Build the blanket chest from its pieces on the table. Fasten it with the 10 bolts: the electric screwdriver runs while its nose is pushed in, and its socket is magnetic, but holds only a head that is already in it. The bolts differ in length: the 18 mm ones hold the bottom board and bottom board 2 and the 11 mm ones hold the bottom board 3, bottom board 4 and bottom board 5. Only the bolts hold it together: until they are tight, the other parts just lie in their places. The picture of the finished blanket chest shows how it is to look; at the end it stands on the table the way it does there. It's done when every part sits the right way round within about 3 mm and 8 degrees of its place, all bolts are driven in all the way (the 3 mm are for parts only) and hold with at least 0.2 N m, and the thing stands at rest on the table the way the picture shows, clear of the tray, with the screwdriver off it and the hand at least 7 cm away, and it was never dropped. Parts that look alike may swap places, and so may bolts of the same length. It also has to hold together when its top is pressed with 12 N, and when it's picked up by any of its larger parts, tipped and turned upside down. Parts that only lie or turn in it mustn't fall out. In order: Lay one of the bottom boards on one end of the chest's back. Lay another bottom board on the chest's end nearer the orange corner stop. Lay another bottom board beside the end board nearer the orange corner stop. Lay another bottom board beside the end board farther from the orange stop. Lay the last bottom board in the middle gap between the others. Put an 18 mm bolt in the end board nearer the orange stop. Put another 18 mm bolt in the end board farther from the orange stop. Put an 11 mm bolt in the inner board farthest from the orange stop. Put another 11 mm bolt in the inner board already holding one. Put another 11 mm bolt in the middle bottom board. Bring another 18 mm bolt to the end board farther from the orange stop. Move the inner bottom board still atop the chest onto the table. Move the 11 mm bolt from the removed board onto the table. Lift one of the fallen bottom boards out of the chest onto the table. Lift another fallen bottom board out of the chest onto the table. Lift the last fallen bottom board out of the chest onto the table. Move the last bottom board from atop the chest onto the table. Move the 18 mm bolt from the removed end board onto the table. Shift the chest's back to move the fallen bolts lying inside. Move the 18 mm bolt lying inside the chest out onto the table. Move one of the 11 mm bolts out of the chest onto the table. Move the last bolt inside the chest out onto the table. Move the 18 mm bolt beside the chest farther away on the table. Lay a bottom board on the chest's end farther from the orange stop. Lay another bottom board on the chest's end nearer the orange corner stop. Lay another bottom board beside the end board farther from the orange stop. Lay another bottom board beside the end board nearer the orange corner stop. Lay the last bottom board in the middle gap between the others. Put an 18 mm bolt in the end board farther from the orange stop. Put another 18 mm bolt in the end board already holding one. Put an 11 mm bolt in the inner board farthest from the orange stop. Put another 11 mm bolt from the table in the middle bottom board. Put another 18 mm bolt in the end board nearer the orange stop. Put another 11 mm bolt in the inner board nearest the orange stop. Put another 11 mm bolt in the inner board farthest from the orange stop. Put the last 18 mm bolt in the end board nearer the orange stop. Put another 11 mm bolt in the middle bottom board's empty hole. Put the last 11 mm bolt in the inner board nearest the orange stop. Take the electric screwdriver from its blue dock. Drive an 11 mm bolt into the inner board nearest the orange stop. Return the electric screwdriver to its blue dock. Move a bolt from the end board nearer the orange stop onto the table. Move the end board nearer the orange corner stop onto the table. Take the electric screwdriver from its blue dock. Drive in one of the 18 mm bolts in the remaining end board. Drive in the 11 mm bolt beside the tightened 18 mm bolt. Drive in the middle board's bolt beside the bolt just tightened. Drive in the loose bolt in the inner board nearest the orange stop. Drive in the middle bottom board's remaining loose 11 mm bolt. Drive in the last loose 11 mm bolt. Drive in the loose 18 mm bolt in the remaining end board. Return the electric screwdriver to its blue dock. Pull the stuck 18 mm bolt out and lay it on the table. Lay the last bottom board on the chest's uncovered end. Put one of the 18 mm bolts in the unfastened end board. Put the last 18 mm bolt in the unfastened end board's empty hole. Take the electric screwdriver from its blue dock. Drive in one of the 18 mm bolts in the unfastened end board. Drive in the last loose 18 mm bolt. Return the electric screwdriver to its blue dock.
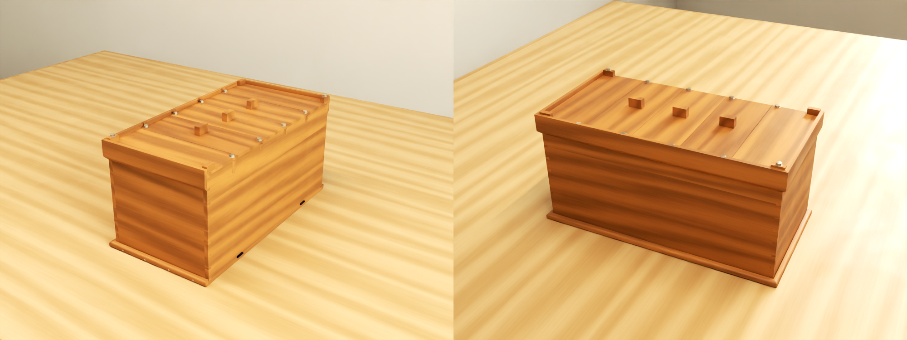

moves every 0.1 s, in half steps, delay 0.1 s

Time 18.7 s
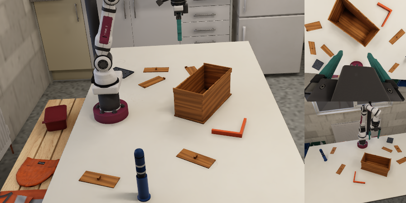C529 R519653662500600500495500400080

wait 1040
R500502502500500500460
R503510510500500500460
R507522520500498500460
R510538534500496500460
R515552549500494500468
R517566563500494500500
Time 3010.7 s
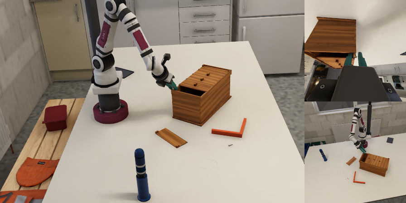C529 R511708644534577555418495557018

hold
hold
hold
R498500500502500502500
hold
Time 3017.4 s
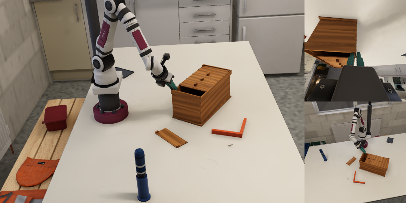C529 R511708644536577553418498558007

hold
hold
hold
hold
hold
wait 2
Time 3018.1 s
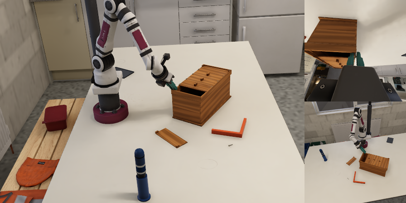C529 R511708644535577553419497558007

hold
hold
hold
hold
hold
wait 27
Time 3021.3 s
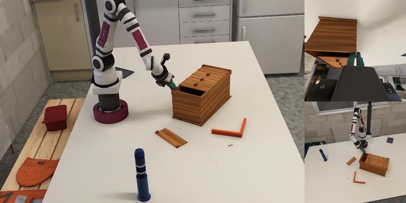C529 R511708644536577553418498558007

hold
hold
hold
hold
hold
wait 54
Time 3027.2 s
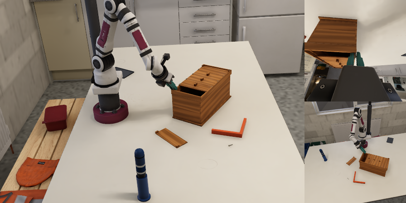C529 R511708644536577553418498558007

hold
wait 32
R498502502504498504515
hold
R498500502502498506508
R500500500
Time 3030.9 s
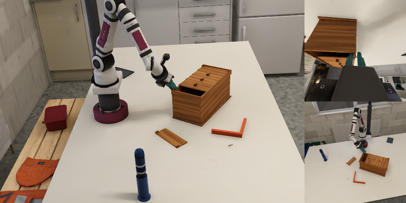C529 R511708644535576554418497558020

hold
hold
hold
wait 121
R500500500500500500505
R500500500502500502500
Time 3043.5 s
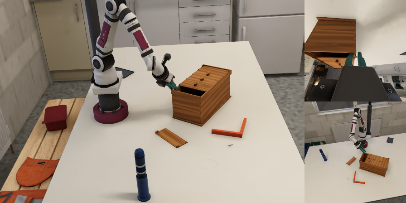C529 R511708644533577555418495557015

R500498502502500504500
R500500502502500506500
R500500500504500508500
R500500500507500510500
R500500500507500512500
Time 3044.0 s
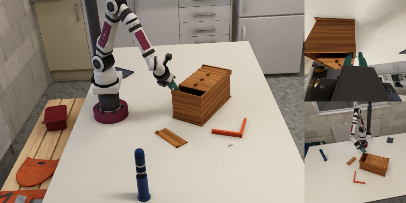C529 R511708645530577556418490557020

R500500502505498512500
R500498502505498512500
R500498502505500510500
R500500502505500510500
R500500502505500510500
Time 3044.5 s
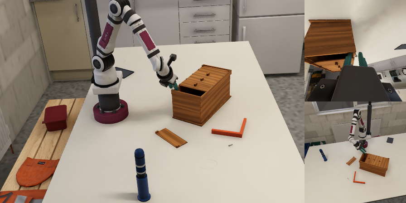C529 R511708645522577560419479556020

R500500502504500508500
R500500500504500504500
R498500500502500502500
hold
hold
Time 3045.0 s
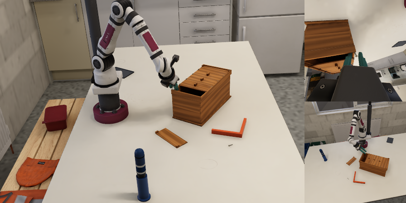C529 R511708645518576563421473555020

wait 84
R500500498
R502500498
R504500498
R504502498
hold
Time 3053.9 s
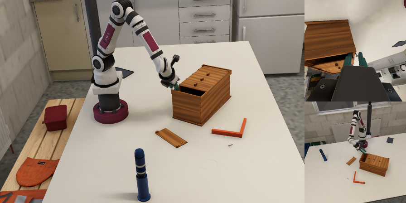C529 R511708645518576563421473555020

hold
R500498500500500500480
hold
hold
hold
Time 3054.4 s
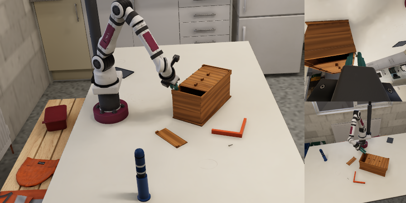C529 R511708645518576562421474555013

hold
hold
hold
hold
hold
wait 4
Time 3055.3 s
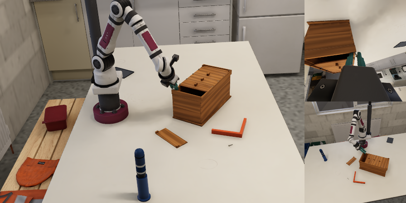C529 R511707645520576562421475556012

hold
hold
hold
hold
hold
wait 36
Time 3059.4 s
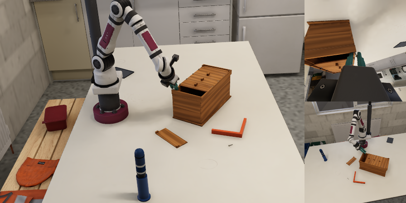C529 R511707644520576561421475556012

hold
hold
hold
hold
hold
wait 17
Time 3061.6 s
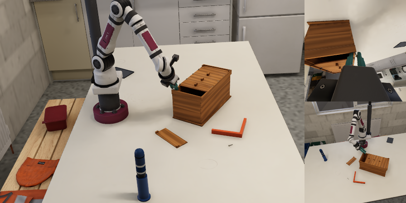C529 R511707644520576561421475556012

hold
hold
hold
hold
hold
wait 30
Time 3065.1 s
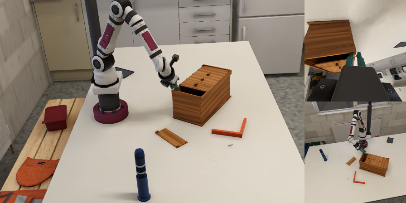C529 R511708644520576561421475556012

hold
hold
hold
hold
hold
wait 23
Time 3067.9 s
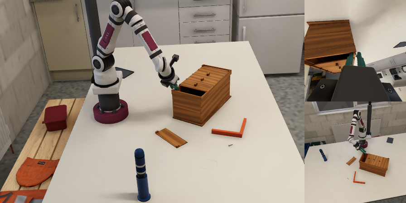C529 R511708644520576561421475556012

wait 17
R498500502504498506500
R498500502506498508500
R498502502507496510500
R498502502507496510500
hold
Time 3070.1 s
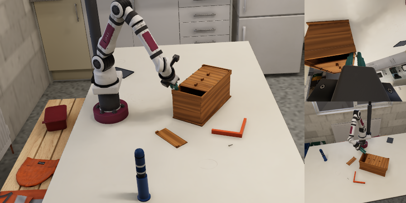C529 R511707644518576563421473555012

R498502504506498508500
R498502504507498510500
R500502502506498508500
R502502502504498506500
R502502500
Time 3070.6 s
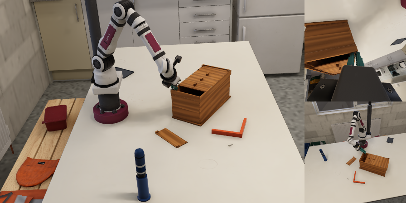C529 R511707645514574565422467554006

R502502500502500502500
hold
R502502500500500500500
hold
hold
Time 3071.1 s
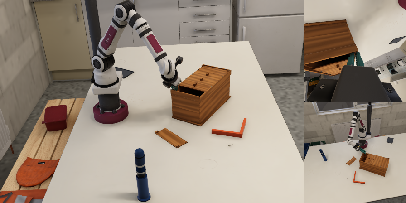C529 R511708645512573567423464553006

hold
hold
hold
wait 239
R502502498
R502500498
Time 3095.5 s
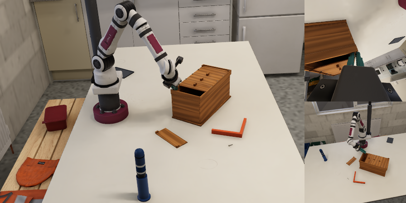C529 R511708645512573567423464553006

R504498498
hold
hold
R502498500
R500496500
hold
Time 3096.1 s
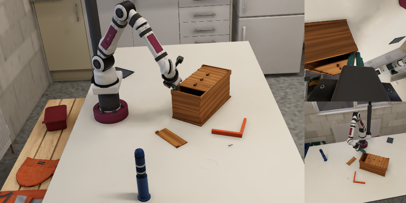C529 R512707645512573567423465553006

hold
R500500498
hold
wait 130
R500498500
R498496500
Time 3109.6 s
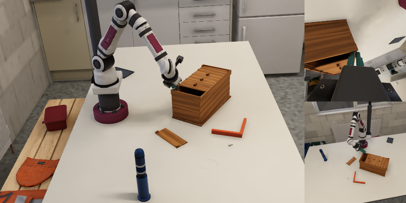C529 R512707644512573567423465553006

R500494500
R500492502
R502494502
R502496500
hold
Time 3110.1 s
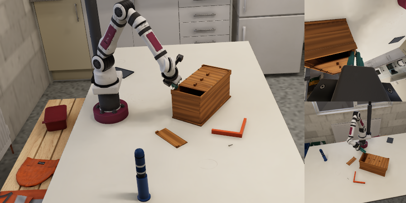C529 R512705644512574567423465553006

R500498500
hold
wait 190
R500498500
R496494498
R492490494
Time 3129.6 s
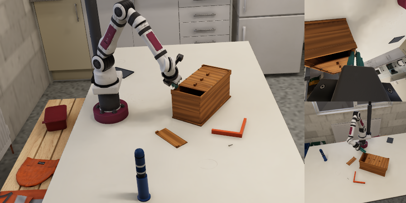C529 R512705644512574567423465553006

R485486487
R483484477
R482484463502504496500
R493492450505506488500
R511504437507510482500
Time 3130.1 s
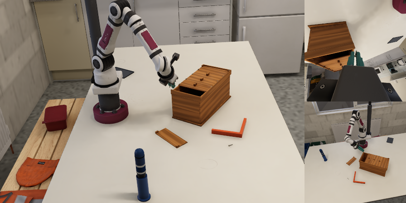C529 R508701638516572567423466554006

R528520430507512478500
R544538423507516476500
R552550421507516474500
R552560423507516474500
R550566425503516476500
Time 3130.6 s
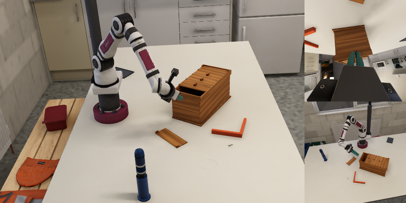C529 R517709619536561570423477560006

R550568427503516478500
R550568429503516478500
R550568431501518476500
R548568431501518474500
R546564433501518474500
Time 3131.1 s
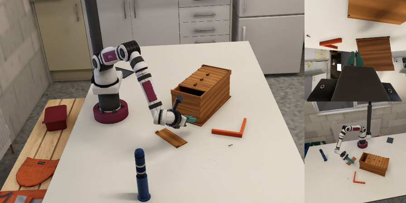C529 R530726601556549567428490568006

R539558442501518476500
R528552456499516482500
R517542473499512488500
R507532488
R502522494
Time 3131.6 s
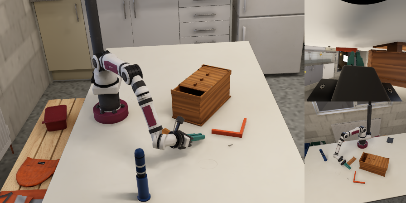C529 R537739589570538560435500576006

R498514496
R498506496
R498504498
R498506498
hold
